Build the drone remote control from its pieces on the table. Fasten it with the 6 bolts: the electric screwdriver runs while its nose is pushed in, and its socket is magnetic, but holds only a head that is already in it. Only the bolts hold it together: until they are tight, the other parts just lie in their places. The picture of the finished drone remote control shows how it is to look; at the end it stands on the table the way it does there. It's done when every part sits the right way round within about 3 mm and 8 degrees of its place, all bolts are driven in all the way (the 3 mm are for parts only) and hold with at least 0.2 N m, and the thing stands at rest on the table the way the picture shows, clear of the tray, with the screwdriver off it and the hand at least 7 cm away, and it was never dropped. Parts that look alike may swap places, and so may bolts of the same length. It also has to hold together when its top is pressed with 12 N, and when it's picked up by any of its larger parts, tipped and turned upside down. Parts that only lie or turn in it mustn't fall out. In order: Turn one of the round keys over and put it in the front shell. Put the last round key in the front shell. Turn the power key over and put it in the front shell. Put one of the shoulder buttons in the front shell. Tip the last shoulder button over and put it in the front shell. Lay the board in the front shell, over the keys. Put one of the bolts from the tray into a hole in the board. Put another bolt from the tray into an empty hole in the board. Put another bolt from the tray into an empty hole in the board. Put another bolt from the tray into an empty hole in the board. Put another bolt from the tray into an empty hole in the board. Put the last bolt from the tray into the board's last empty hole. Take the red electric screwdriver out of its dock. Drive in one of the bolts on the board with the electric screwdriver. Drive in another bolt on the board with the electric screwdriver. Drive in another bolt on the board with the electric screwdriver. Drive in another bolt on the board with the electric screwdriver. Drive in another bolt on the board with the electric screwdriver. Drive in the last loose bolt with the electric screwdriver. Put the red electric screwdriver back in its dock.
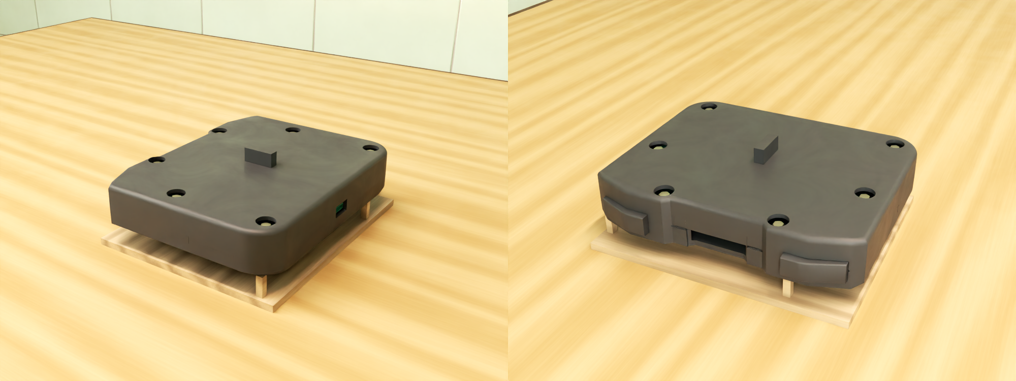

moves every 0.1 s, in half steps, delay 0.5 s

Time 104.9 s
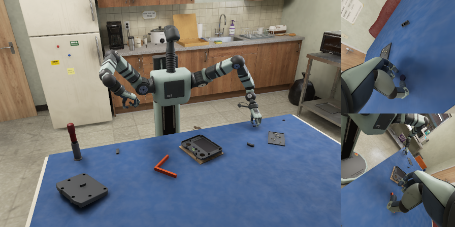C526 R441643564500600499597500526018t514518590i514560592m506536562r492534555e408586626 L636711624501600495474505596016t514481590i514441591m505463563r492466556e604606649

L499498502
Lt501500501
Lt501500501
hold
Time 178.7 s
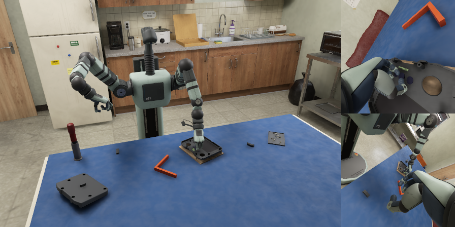C526 R405643555500600499597500525018t514518590i514560592m506536562r492534555e373586617 L531706552500600500496500600005t514474591i515450592m506462554r492465549e518600613

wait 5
L501500503t500498499i500503499
Lt500499500i500501500
Lt500501500i500499500
hold
Lt500502500i500498500
Lt500502500i500498500
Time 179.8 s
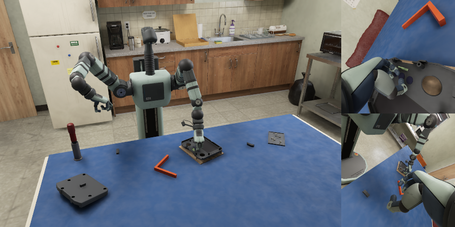C526 R405643555500600499597500525018t514518590i514560592m506536562r492534555e373586617 L531707552500600500496500600005t514474591i515450592m506462554r492465549e518600613

Lt500505500i500495500
Lt499507501i498489500m500501503r500501503
Lt500504500i498488500m500501505r500501504
Lt500502500i498488500m500501506r500501505
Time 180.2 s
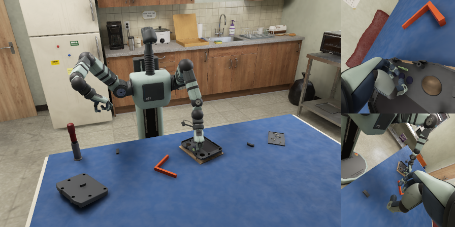C526 R405643555500600499597500525018t514518590i514560592m506536562r492534555e373586617 L531707552500600500496500600006t514475591i515450592m506462554r492465549e518600613

Li498492500m500500505r500501504
hold
L503494503i499495500m500500502r500500502
L504480501t500497499i500502500
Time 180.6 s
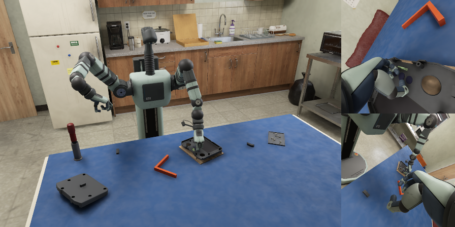C526 R405643555500600499597500525018t514518590i514560592m506536562r492534555e373586617 L531707552500600500496500600012t514479591i516447591m506463555r492465549e518600613

L502466501t500495499i501506500m500500497r500500498
L499452502t500496499m500500497
L497444501t500499500
L497438501m500500497r500500498
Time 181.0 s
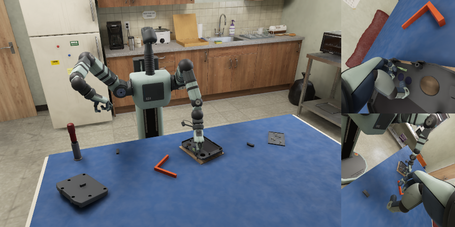C526 R405643555500600500597500525018t514518590i514560592m506536562r492534555e373586617 L531707551500600500496500600019t514481591i514436591m506463561r492466554e518600613

L499444502t500505501i500499501m500500503r500500503
L499458502r500500503
L501474503
L501488503
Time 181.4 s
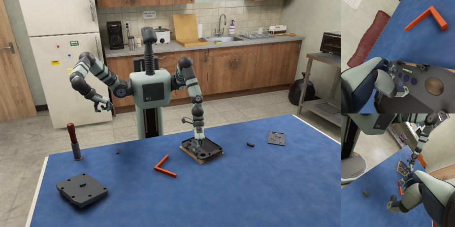C526 R405643555500600500597500525018t514518590i514560592m506536562r492534555e373586617 L531700551500600500496500600014t514478590i514439591m506463560r492466554e518596616

hold
hold
hold
hold
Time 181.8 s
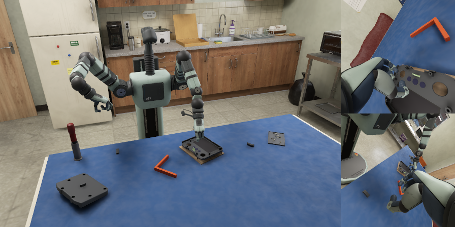C526 R405643555500600499597500525018t514518590i514560592m506536562r492534555e373586617 L531689551500600500496500600016t514481590i514440591m506464561r492467555e516589622

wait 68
Rt500499502i499502503
Rt500494508i498509509
Rt501483513i498519512
Rt500476511i500521509
Rt501478506i501517504
Rt498487501
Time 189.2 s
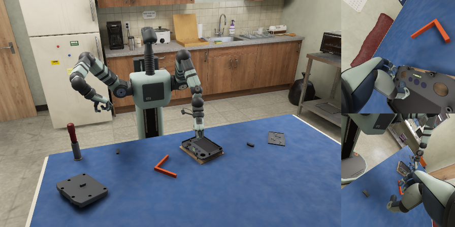C526 R405643555500600499597500525018t514518590i514560592m506536562r492534555e373586617 L531687551500600500496500600018t514482591i514439592m506463562r492466556e516589623

Rt499494499i501505499
Ri500502499
hold
hold
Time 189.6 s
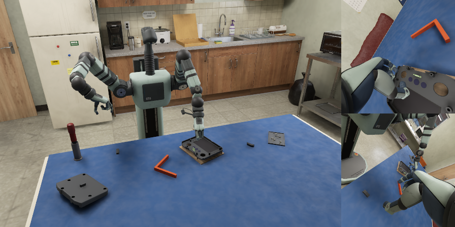C526 R405643555500600499597500525047t514499604i512582604m506536562r492534555e373586617 L531687551500600500496500600018t514482591i514439592m506463562r492466556e516589623

hold
hold
hold
hold
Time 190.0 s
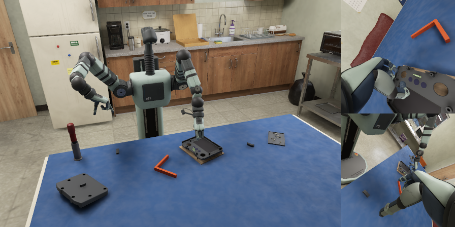C526 R405643555500600499597500525059t513490603i513586605m506536562r492534555e373586617 L531687551500600500496500600018t514482591i514439592m506463562r492466556e516589623

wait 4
R501506504500504500500 L504492506
R502518507500510500500 L510482514500502500500
R503532509500516500500e520488498 L519468527500506500500
R503544511500524500500 L528454538500508500500
R500552513500530500500e529482501 L533444548500510500500
R499558510499532502500 L537434554500512500500
R499562510499532502500e532488491 L541430555502514501500
R501566511500532500500e540492481 L542430558502514501500
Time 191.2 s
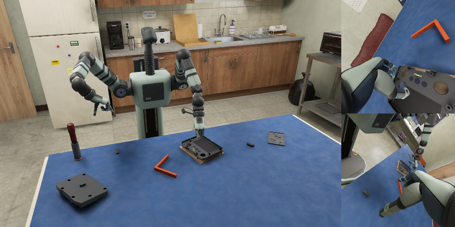C526 R405646555500600500598500522059t513490603i513585605m506536562r492534555e373586618 L531686552500600500496500600018t514482591i514439592m506463562r492466556e516587624

R503570511500530500500e541498469 L540434557500512500500
R501578509500526500500e536506459 L540434559500512500500
R499574508498518499500t499508501i500497500 L539434561502512501500e506484554
R500562506498510499500t499511501i500493500 L541436562502512501500e479490525
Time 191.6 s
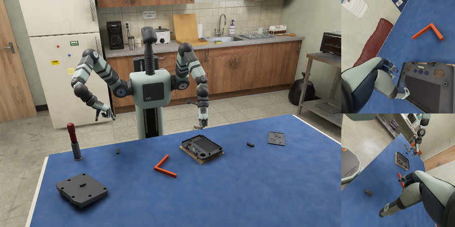C526 R405657557499600500600501501059t513490603i513585605m506536562r492534555e380582618 L538674562500600500504500600018t514482591i514439592m506463562r492466556e520580635

R500548506t500513501i500491500 L543438562500512500500e470496503
R501534504t500512500i500492499 L546440565500510500500e484498499
R501520504t500512500i500493499 L547454563502508501500e501500503
Rt500512500i500491500 L545470557502506501500e515500505
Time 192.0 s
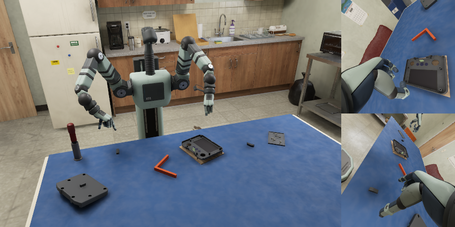C526 R405673559499600500598501478059t513490603i513585605m506536562r492534555e388582612 L547659574500600500514500599018t514482591i514439592m506463562r492466556e525574651

Rt500512500i500490500 L536490543e517502499
Rt500510500i500489500 L521510526500502500500e511504487
Rt500499500i500497500 L507516511
Rt500503499i500495499r500500499
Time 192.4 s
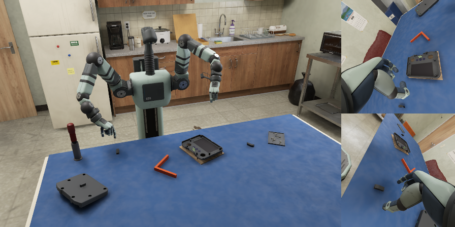C526 R405685559500600500597500474041t513503605i513575606m506536562r492534555e388585606 L556645588500600500523500597018t514482591i514439592m506463562r492466556e520572655

Rt501508498i501490498m500500497r500500497
Rt501512498i501488498
Ri501490498
Rt500507499i501493499m500500497r500500498
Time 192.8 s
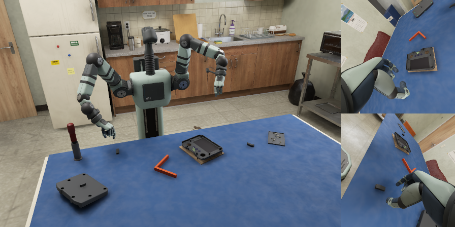C526 R405686560500600500597500474021t513516605i513564605m506536562r492534555e387586605 L564642597500600500526500597018t514482591i514439592m506463562r492466556e522572655

Rt500505499r500500498
Rt499494502i499507502m500499503r500500503
Rm500499503
L501500504
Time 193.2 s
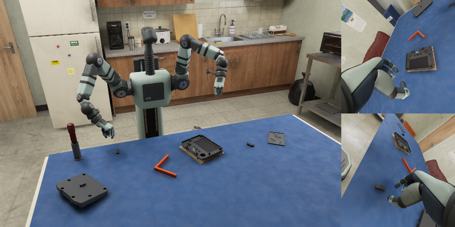C526 R405686560500600500597500474010t513523603i513555604m506536560r492534553e387586605 L564644597500600501526499597018t514482591i514439592m506463562r492466556e522572655

Rm500500502
hold
hold
Rm499501501
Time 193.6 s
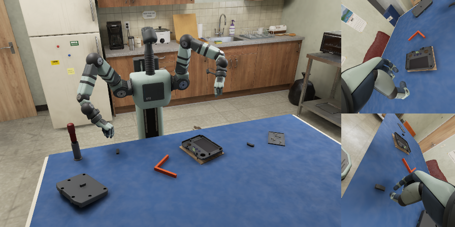C526 R405686560500600500597500474002t514529603i514550603m506536558r492534552e387586605 L564644597500600501526499597018t514482591i514439592m506463562r492466556e522572655

hold
hold
hold
hold
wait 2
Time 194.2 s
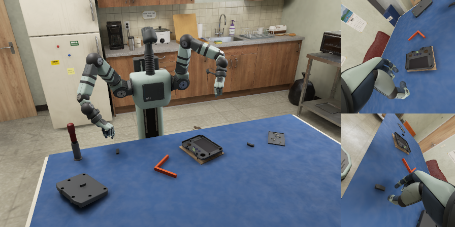C526 R405686560500600500597500474013t513521605i513557605m505536562r492534555e387586605 L564644598500600501526499597018t514482591i514439592m506463562r492466556e522572655

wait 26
Lt500501501i499499502
Lt500505508i498492509
Lt500514513i498482513
Lt501523512i499476510
Lt501523506i501480503
Lt499516500
Lt498507499
Lt498503499
hold
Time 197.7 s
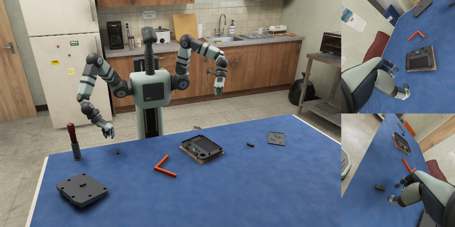C526 R405686560500600500597500474013t513521605i513557605m505536562r492534555e387586605 L564644598500600501526499597033t514490601i512426603m506463562r492466556e522572655

hold
hold
B500501500
B500510500
B500525500
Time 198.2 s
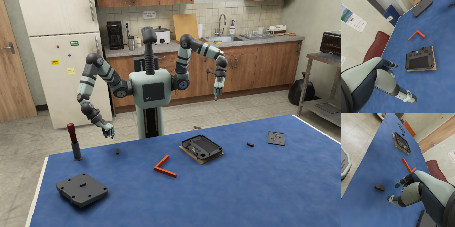C526 R405686560500600500597500474013t513521605i513557605m505536562r492534555e387586605 L564644598500600501526499597060t513511603i513412604m506463562r492466556e522572655

L509502505499500502500 B500539500
B500549500
B500553500
B500551500
B500543500
B500530500
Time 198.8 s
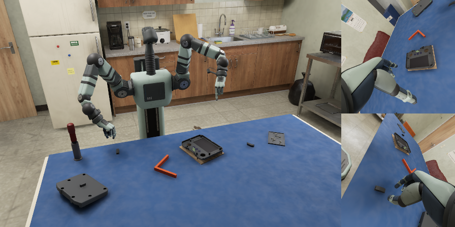C526 R408686561500600500597500474013t513521605i513557605m505536562r492534555e392586607 L567643598501600501526499597060t513511603i513412604m506463562r492466556e527572656

B500514500
hold
hold
hold
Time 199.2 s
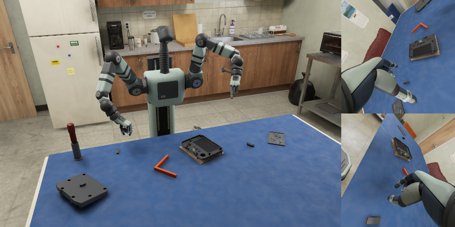C526 R432685567499600500597501474013t513521605i513557605m505536562r492534555e414586612 L591644605499600501526500597060t513511603i513412604m506463562r492466556e549572662

hold
hold
hold
hold
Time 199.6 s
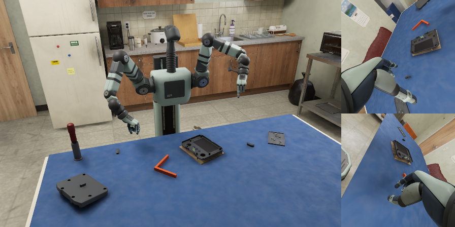C526 R439685569499600500597501474013t513521605i513557605m505536562r492534555e421586614 L599644607499600501526500597060t513511603i513412604m506463562r492466556e556572664

L497498501
hold
hold
hold
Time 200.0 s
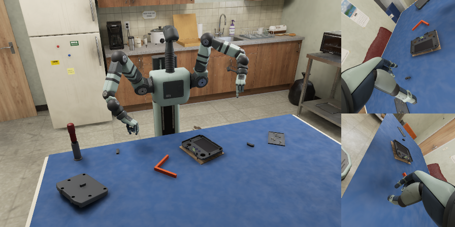C526 R439686569500600500597500474013t513521605i513557605m505536562r492534555e421586614 L598644607500600501526500597060t513511603i513412604m506463562r492466556e556572664

hold
hold
hold
hold
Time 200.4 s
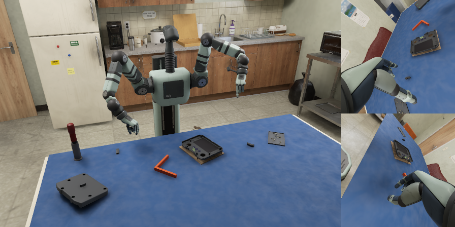C526 R439686569500600500597500474013t513521605i513557605m505536562r492534555e421586614 L598644607500600501526499597060t513511603i513412604m506463562r492466556e557572664

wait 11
Lt500495501i500501500
R500486500500496500500 L504508495500498500500t500491501i500504501e503504484
R500470500500490500500 L509518486500496500500t500489501i500507501e503510463
R501448498500482500500 L515532473500494500500t500489500i500508500e507520439
R501430496500476500500 L520544458500492500500t500489500i500507499e514528431
R502414494500472500500 L525554447500490500500t500488500
R501402492500468500500 L526560439498488499500t500488500i500505499
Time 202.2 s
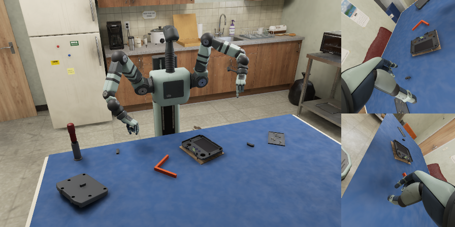C526 R439685569500600500597500474013t513521605i513557605m505536562r492534555e421586614 L598644606500600500526500597057t513508604i513414605m506463562r492466556e557572664

R500398494500466500500 L527564437498488499500t500488500i500507500
R501398492500464500500 L527570437498488499500t500490500i500510500
R501408492500468500500 L524574445498490499500i500511500
R498424493500474500500 L522576452498492499500t500499500i500510500
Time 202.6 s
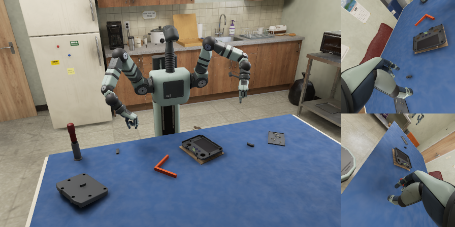C526 R439673568500600500599500489013t513521605i513557605m505536562r492534555e422583619 L602652599500600501520499598038t513495604i513425606m506463562r492466556e558576653

R497454495500484500500 L518574464t500498500i500505500
R501488498500492500500 L512568475t499500500
R502504501 L507552485t500494499i500505499m500500499r500500498
L504534495t500493498i500507498m500500497
